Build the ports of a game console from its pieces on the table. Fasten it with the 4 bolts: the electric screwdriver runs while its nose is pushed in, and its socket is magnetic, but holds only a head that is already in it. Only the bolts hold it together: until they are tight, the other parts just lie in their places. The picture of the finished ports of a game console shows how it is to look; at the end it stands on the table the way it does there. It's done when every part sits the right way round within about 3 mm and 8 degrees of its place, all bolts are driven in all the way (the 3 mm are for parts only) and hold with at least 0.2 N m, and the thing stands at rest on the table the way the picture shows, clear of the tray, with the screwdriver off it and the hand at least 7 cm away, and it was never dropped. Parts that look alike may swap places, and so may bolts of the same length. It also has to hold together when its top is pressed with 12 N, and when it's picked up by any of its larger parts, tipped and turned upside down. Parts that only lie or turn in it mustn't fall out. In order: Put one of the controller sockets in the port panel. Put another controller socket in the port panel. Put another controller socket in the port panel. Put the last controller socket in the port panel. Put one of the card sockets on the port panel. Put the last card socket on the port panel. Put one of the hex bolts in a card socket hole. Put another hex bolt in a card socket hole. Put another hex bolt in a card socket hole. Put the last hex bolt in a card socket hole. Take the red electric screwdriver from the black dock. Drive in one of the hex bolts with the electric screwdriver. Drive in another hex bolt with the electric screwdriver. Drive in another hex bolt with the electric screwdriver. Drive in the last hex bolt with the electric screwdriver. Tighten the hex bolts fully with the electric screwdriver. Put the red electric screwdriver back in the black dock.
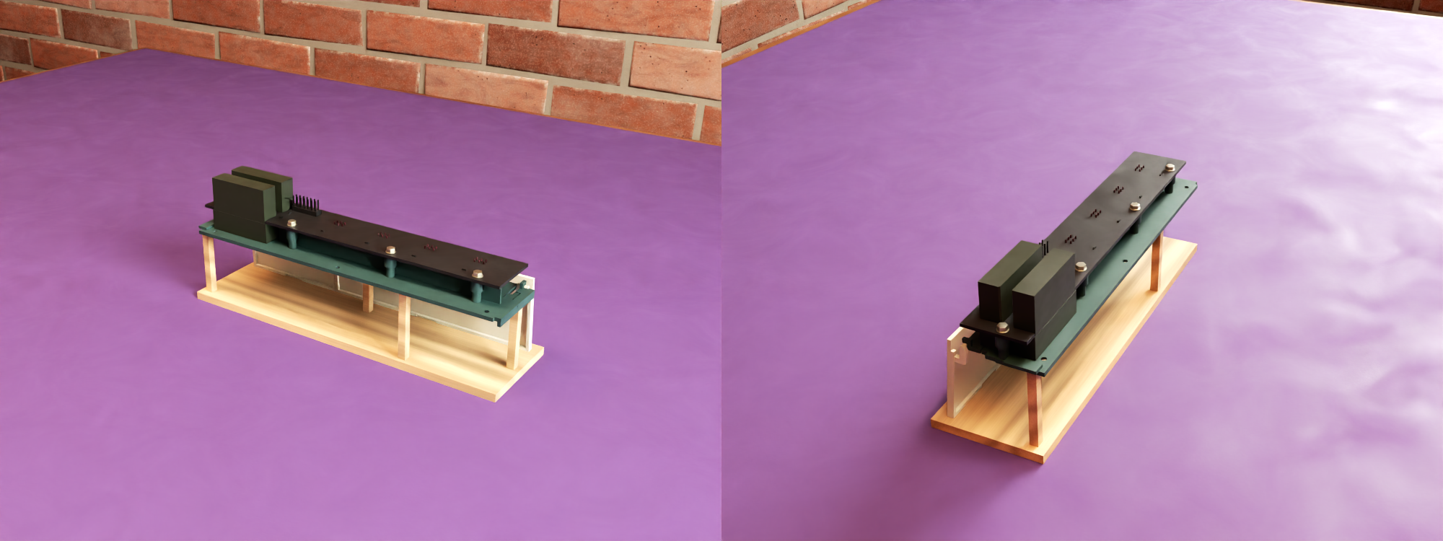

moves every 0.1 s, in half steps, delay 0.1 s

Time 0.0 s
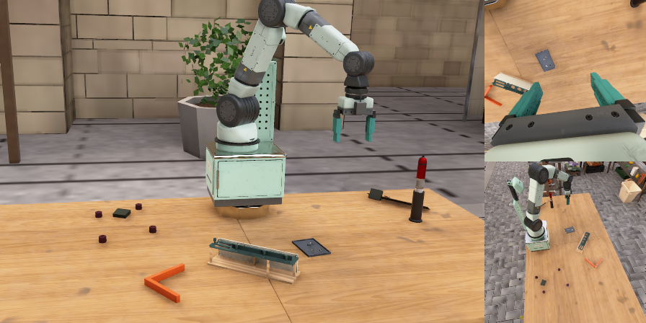C515 R588586647500600500598500520094e530492691

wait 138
R498500500
R490506496
R478512491498498500500
R459518484496498500500
R441526479494496498500
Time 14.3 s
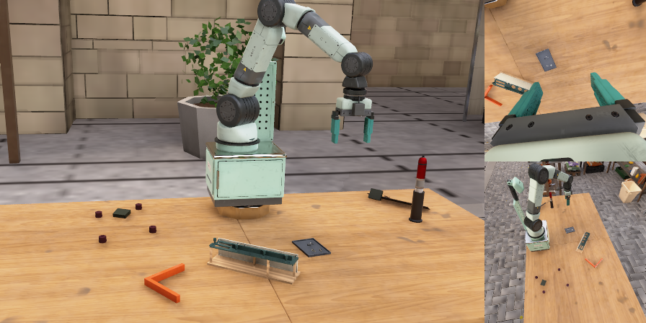C515 R586587646500600500598500521094e529492691

R419538472492494498500
R407546468490494498500
R405546470490494498500
R403548474492494498463
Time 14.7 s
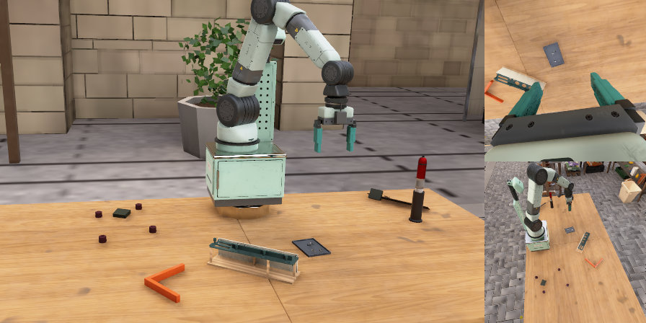C515 R569596640502600493597500524094e521489692

R405546478492494498500
R407544480492494500460
R403544482490494500460
R401546481490496498471
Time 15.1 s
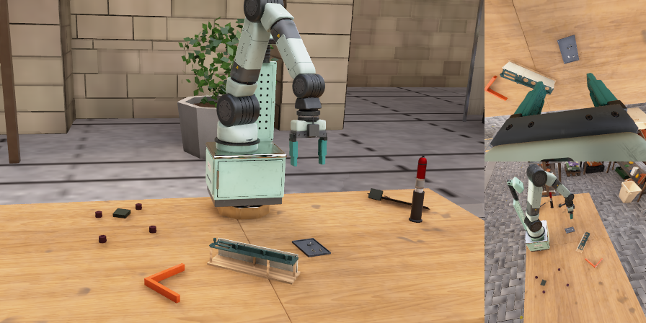C515 R549605635504599488596500529066e516488690

R401546485490496498500
R402546488492494498500
R402544490492494498500
R398542487492494498500
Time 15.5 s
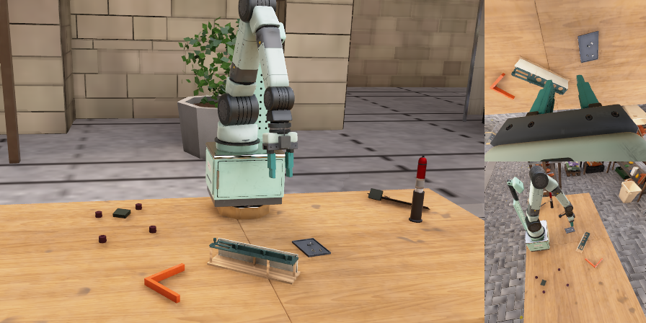C515 R531614632506598482595500532044e512489686

R403538484492494498500
R409538480492494498500
R405540482492496498500
R403538486492496498500
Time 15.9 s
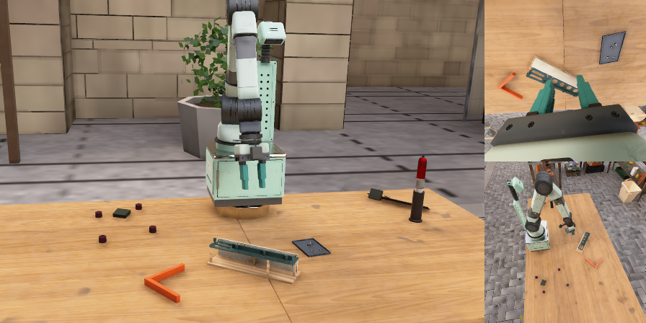C515 R511622629509597477593500536044e498492677

R402540492492496498500
R400544497492494498500
R404544508492494496500
R403544518492496496500
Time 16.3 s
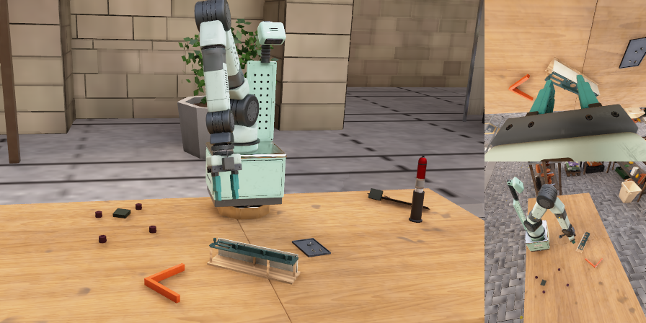C515 R489632627512595472591500541044e469501671

R406544532492496498500
R408544542490494498500
R412546548490494496500
R416548548492494496500
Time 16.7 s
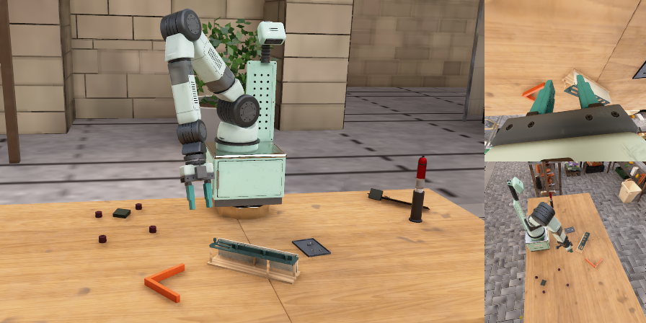C515 R472640633516593467590500544044e451508676

R416548550492494496500
R418546550492494498500
R416548550492494496500
R416548546492494496500
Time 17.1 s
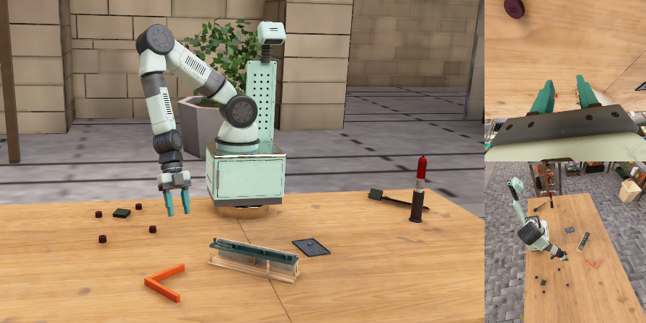C515 R455650643520590463588500548044e429521693

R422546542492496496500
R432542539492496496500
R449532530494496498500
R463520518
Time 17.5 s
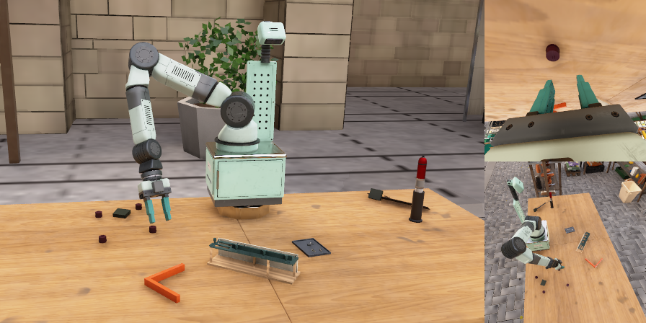C515 R439659652525587458586500551044e416538718

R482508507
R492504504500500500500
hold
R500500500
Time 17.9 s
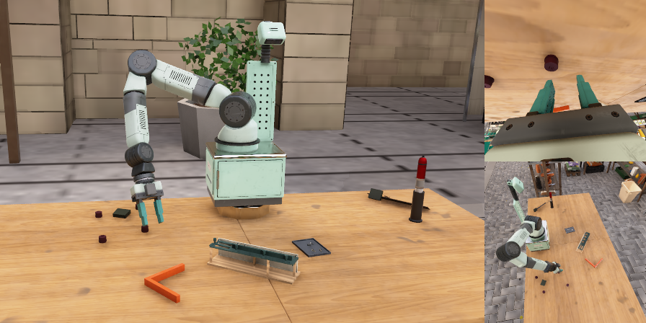C515 R434662655526587458585500552044e415543725

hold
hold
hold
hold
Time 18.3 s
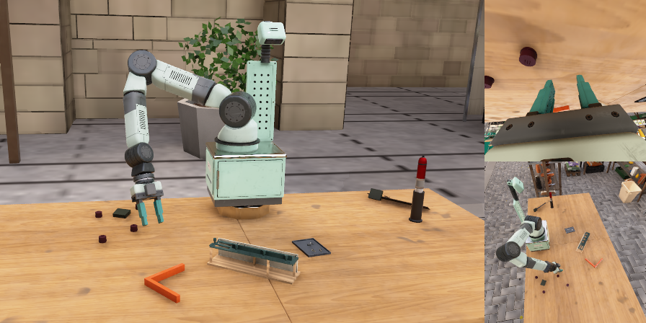C515 R434662655526587458585500552044e415543725

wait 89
R496500500
R488500499
R476500501
R462500502e497516524
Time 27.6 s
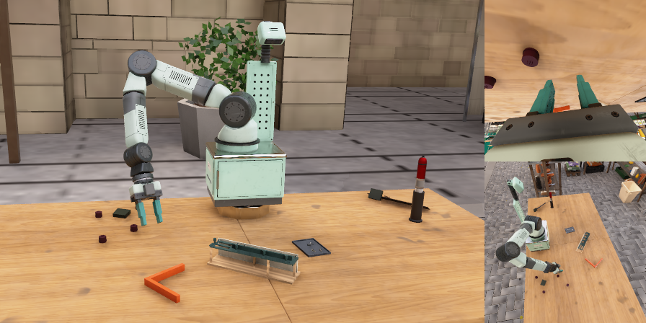C515 R432662655526587458585500552044e414544726

R454500504
R448500504
R452500504
R464500502
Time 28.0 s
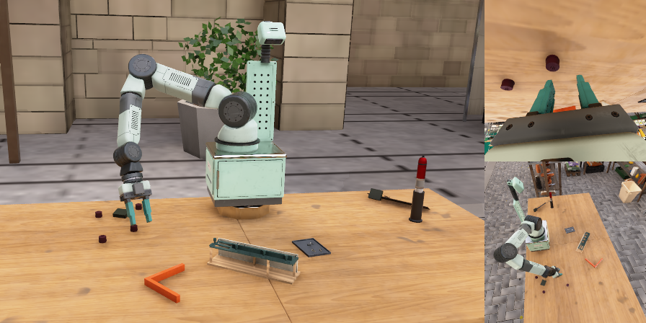C515 R422662656526587458585500552044e414549732

R480498501
hold
R498500500
hold
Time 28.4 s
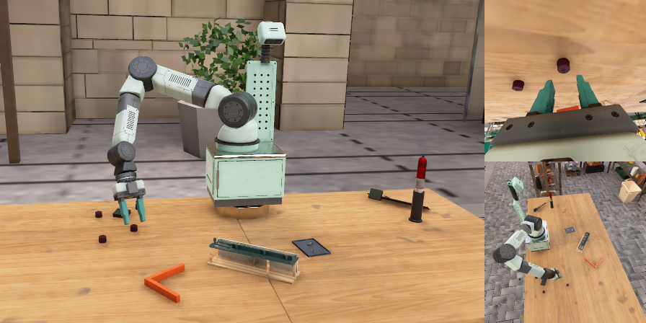C515 R419662656526587458585500552044e414549734

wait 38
R500500500502502500500
R498502502506504502500
R498502502512508507500
R496502502516514509496
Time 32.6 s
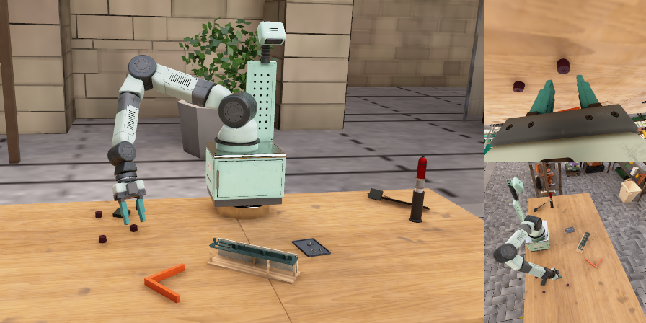C515 R419662656524588460586500551044e414548732

R496502504522518511500
R496502506527520513500
R494502506529522513500
R494500506530524511500
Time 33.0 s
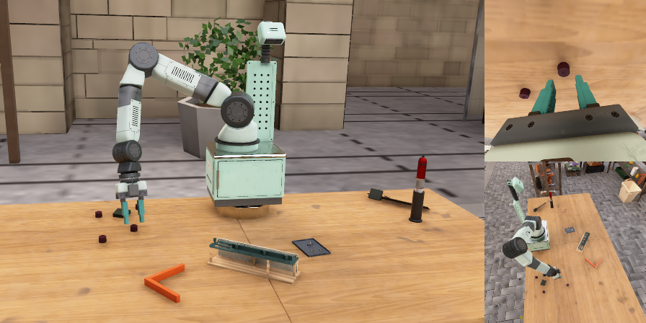C515 R418663657512595472592500539040e417536713

R494500508530522511500
R496498506532522509500
R498498506532522507500
R498498506532522507500
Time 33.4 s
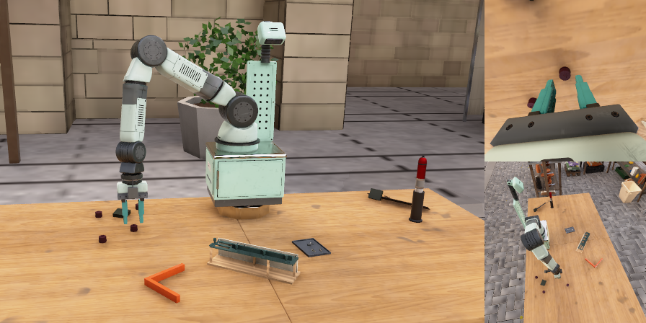C515 R417662658502600494598499521040e429526683

R498498508532522505500
R500500508532522503500
R500498508534522504500
R500498508534522504500
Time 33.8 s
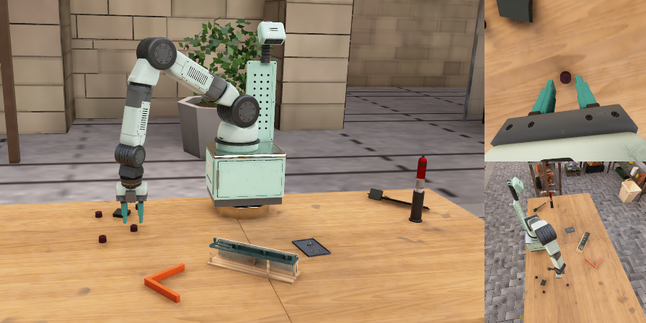C515 R417662660500599517600500505040e437527668

R500498508530522501500
R502502508528520499500
R502508506522516499500
R504516504516510499500
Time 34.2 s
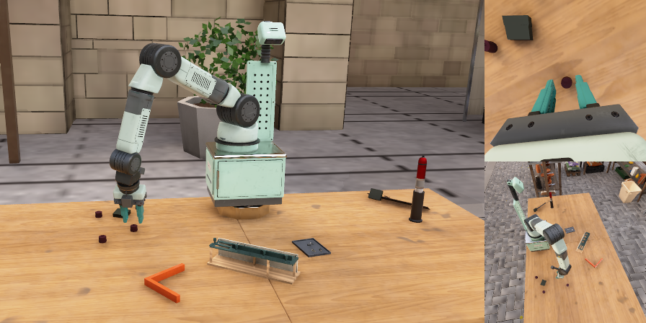C515 R417662661503594534600500492040e440531661

R502520504510506498500
R500522502
R498518500
R500512500
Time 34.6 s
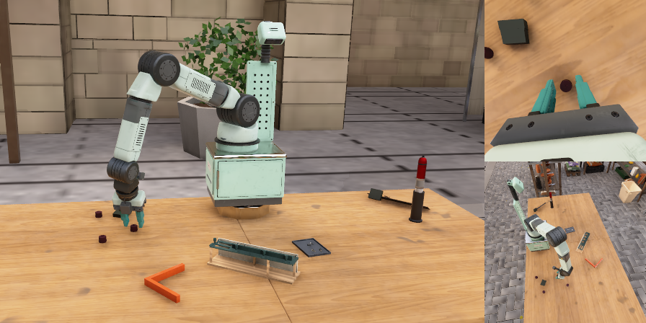C515 R417666662505592540599500488040e439536658

hold
hold
R500500500500500500495
hold
hold
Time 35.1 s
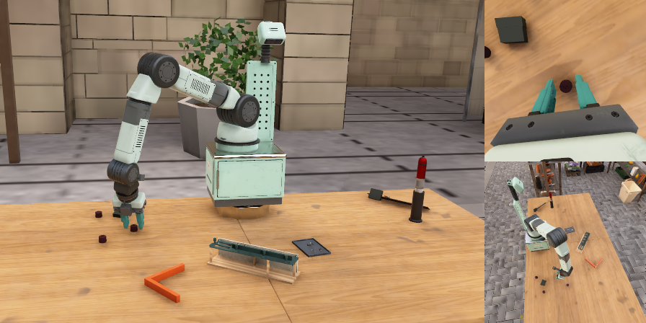C515 R417667662505592539599500488036e439538657

R500500500500500500495
hold
R500500500500500500495
hold
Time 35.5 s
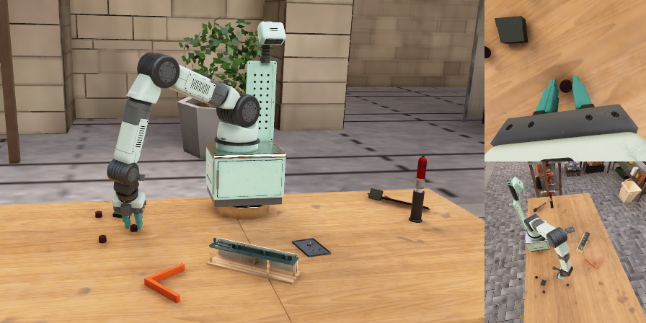C515 R417667662505592539599500488030e439538657

R500500500500500500495
hold
R500500500500500500495
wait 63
R500496500
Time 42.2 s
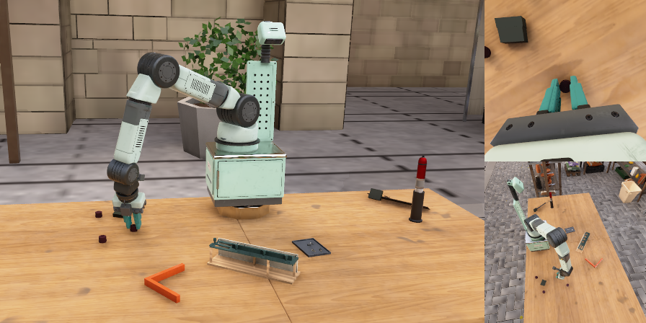C515 R417667662505592539599500488022e439538657

R502490500
R502480500
R502468498500500502500
R498452494498502506500
